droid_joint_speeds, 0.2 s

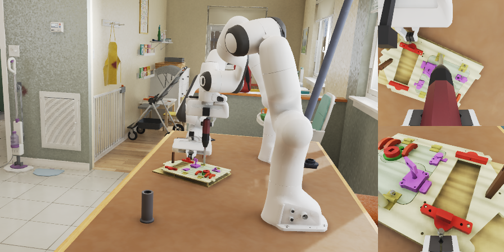R joints -20 34 31 138 85 43 15, 470 -145 40, 0 87 -50, 100 0 1, 2. L joints -4 17 60 123 -20 49 -22, 392 -88 227, 1 -1 -100, -100 0 -1, 34. Camera 208 1623 590, 15 -96 -22, -99 -16 4

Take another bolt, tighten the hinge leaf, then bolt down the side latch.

[0.01, 0.02, -0.01, -0.02, 0.00, -0.01, 0.00, 1.00, 0.02, 0.02, -0.02, -0.01, -0.02, -0.01, 0.02, 1.00]
